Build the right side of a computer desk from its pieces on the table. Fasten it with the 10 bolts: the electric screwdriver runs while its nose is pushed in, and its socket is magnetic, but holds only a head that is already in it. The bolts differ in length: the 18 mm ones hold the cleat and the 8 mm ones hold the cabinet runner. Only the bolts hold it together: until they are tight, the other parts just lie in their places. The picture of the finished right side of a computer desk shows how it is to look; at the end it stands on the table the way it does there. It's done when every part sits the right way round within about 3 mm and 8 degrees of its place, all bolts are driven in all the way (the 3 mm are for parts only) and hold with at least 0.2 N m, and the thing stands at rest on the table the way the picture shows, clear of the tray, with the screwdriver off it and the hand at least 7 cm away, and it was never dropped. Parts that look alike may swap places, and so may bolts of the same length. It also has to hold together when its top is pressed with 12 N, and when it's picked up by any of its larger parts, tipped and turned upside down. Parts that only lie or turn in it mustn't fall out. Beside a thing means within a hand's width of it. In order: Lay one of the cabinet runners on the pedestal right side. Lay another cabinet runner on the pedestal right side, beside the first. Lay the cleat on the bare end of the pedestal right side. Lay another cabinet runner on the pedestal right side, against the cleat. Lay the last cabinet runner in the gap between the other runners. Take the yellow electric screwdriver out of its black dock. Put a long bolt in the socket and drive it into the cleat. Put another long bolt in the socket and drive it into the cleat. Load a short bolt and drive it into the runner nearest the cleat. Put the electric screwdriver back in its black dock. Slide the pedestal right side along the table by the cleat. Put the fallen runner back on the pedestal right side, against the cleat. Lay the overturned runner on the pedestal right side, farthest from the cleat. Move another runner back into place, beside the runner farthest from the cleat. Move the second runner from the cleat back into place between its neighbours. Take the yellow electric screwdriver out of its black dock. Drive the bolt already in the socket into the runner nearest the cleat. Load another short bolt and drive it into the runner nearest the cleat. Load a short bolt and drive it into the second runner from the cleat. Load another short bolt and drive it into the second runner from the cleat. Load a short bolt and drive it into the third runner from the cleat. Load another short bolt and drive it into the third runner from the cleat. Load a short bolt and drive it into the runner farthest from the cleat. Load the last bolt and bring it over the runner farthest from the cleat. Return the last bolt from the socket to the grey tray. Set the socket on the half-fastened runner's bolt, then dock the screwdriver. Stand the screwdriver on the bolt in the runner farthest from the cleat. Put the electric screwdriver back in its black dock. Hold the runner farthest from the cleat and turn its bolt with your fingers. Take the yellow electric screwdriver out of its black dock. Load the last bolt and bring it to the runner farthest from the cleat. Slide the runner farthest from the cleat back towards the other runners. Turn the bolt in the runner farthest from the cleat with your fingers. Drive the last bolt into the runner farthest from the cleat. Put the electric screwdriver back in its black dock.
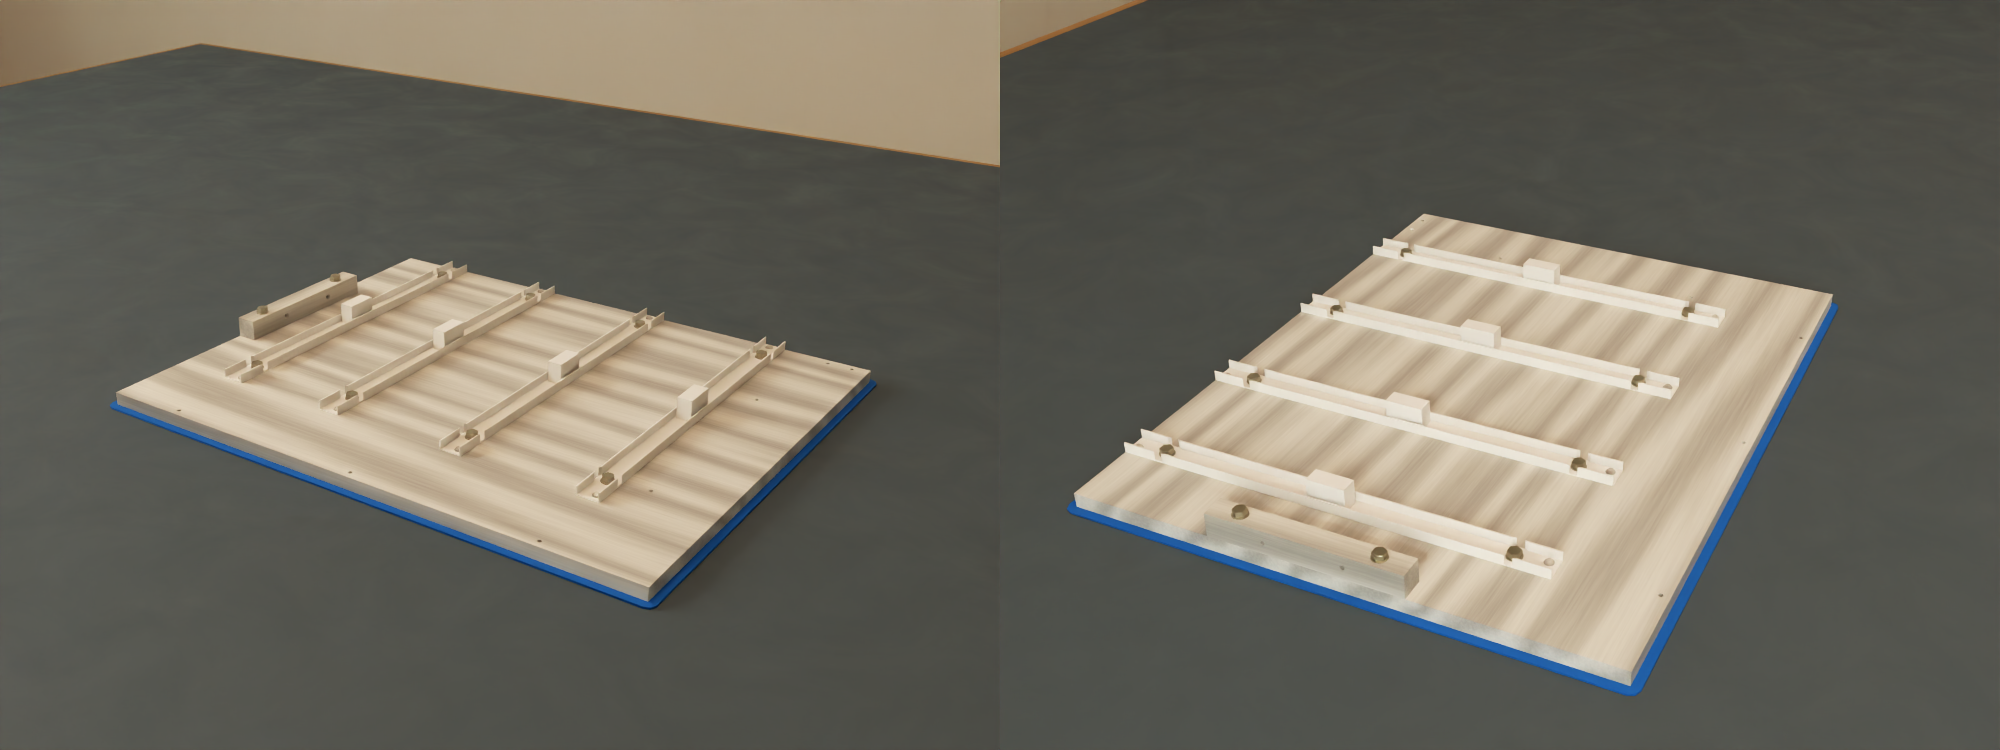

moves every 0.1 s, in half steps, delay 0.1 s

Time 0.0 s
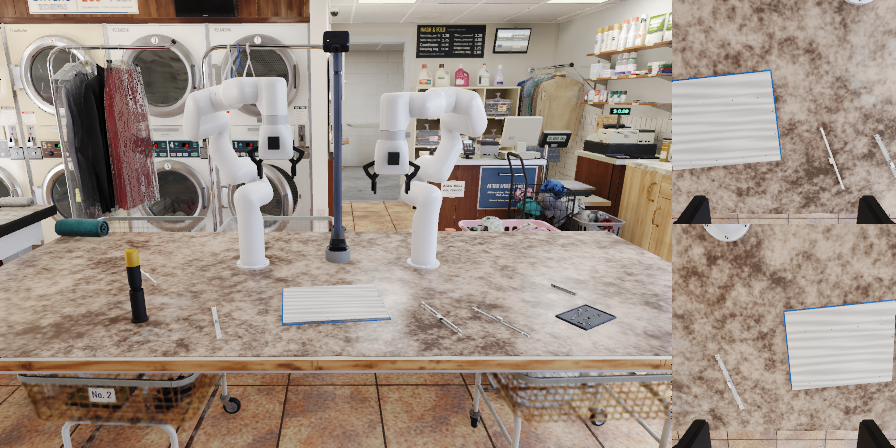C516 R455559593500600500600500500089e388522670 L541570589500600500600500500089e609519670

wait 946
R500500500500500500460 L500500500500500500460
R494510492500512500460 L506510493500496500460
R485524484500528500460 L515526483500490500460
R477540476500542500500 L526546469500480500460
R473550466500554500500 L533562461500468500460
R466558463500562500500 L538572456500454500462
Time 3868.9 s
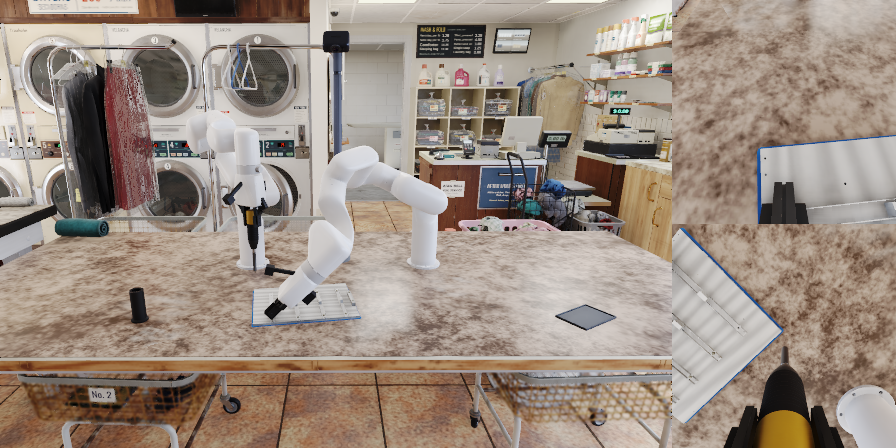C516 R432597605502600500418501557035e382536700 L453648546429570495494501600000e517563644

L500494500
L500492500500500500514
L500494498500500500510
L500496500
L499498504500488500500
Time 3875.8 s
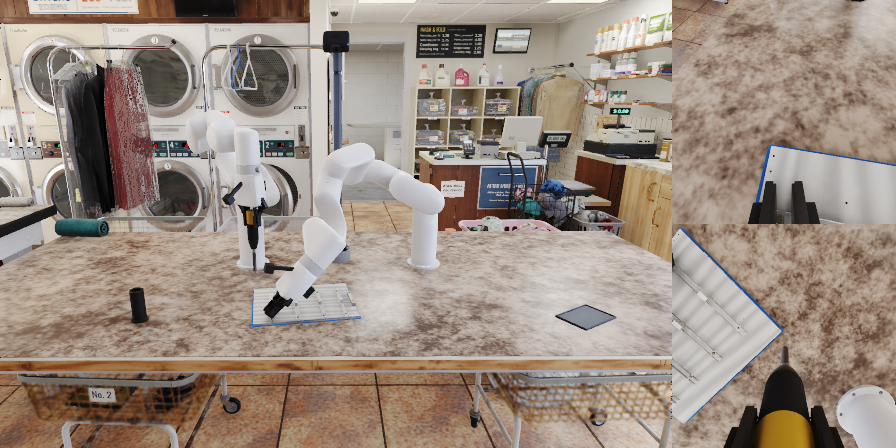C516 R432597605502600500418501557035e382536700 L452648547433571477468500595010e515562653

hold
hold
hold
hold
hold
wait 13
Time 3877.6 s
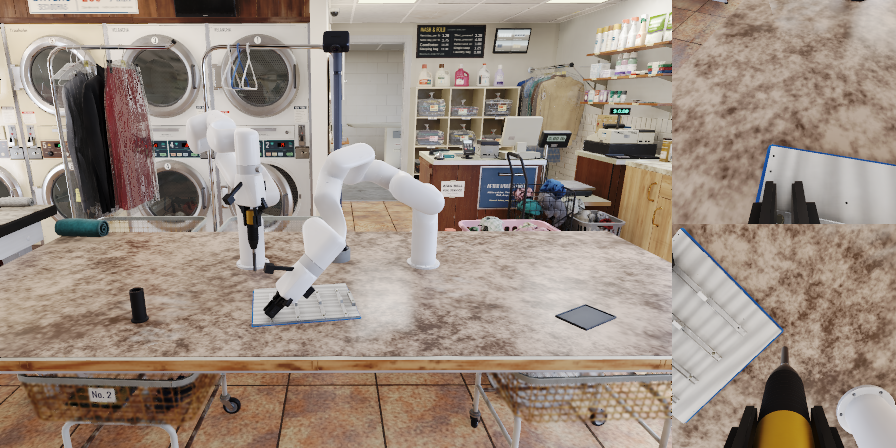C516 R432597605502600500418501557035e382536700 L452648547433571477468500595010e515562653

hold
hold
hold
hold
hold
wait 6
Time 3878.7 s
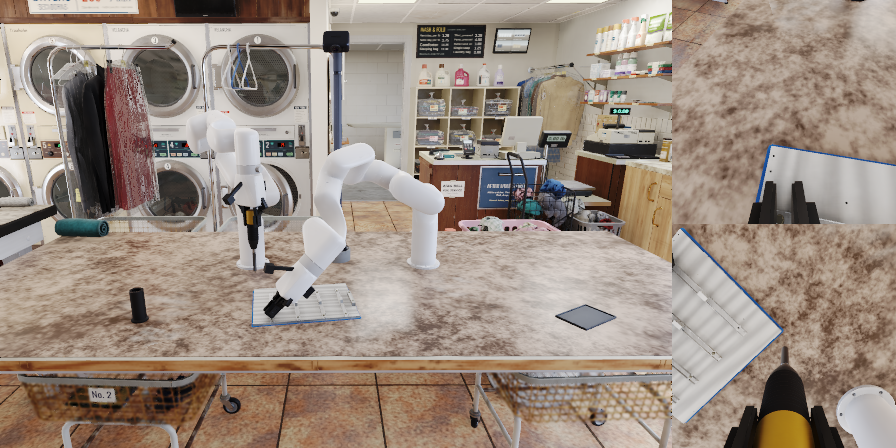C516 R432597605502600500418501557035e382536700 L452648547433571477468500595010e515562653

hold
hold
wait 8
L502500499500498500500
L505500497500494500500
L505502497500494500500
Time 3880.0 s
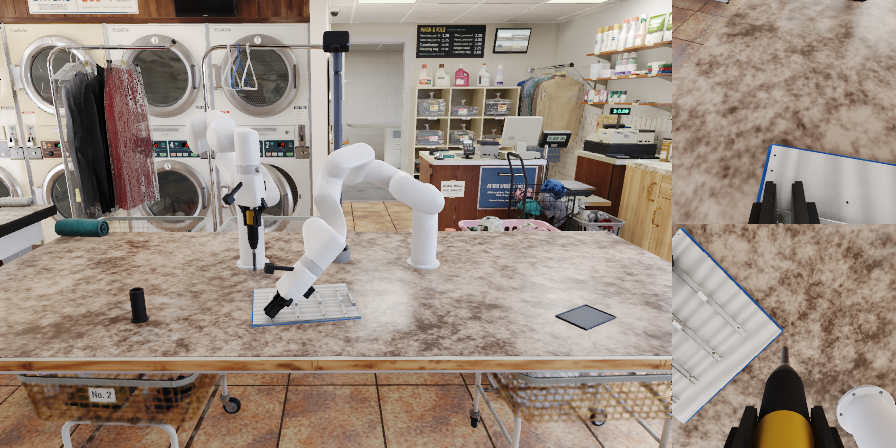C516 R432597605502600500418501557035e382536700 L453648547433571476467500594010e515562653

L500502498500496500500
L500502498
hold
L500500500
hold
hold
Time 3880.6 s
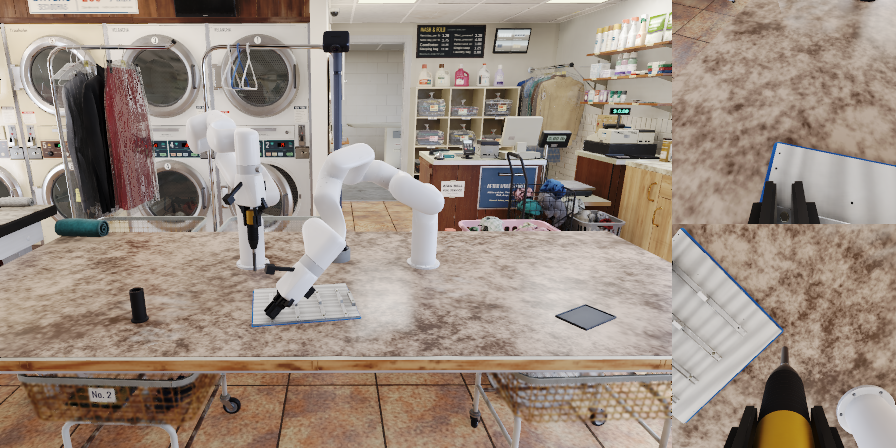C516 R432597605502600500418501557035e382536700 L453648546434571475464500593010e515562654

hold
hold
hold
hold
hold
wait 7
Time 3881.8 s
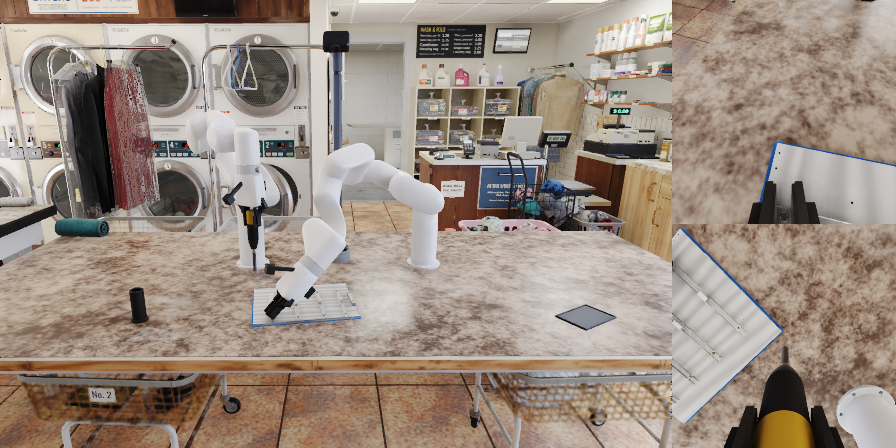C516 R432597605502600500418501557035e382536700 L453648546434571475464500593010e515562654

hold
hold
hold
hold
hold
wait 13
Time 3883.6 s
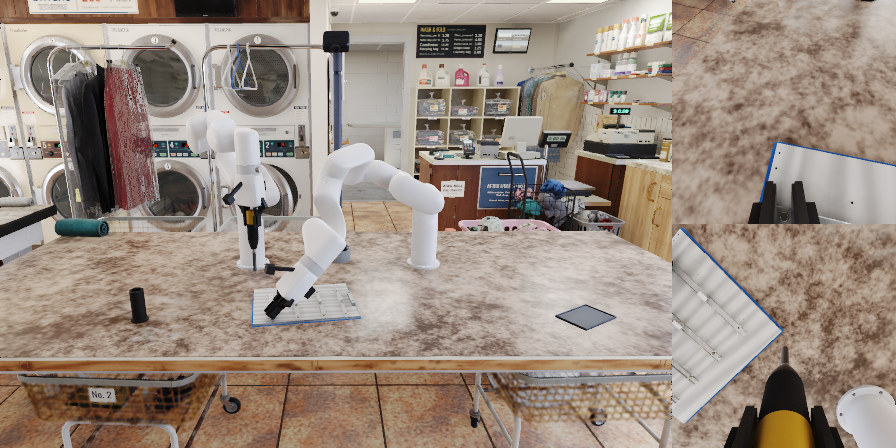C516 R432597605502600500418501557035e382536700 L453648546434571475464500593010e515562654

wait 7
L500500500500500500490
hold
L500502500
hold
L500502500
hold
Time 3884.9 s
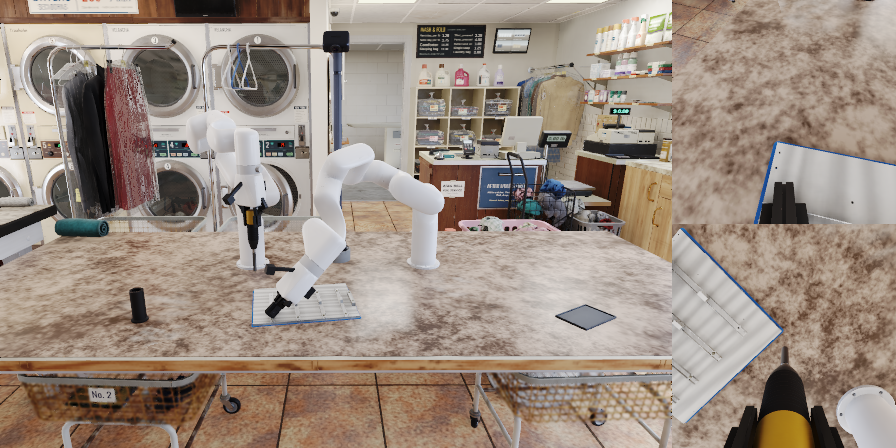C516 R432597605502600500418501557035e382536700 L453648546434571475464500593000e515562654

hold
hold
hold
hold
hold
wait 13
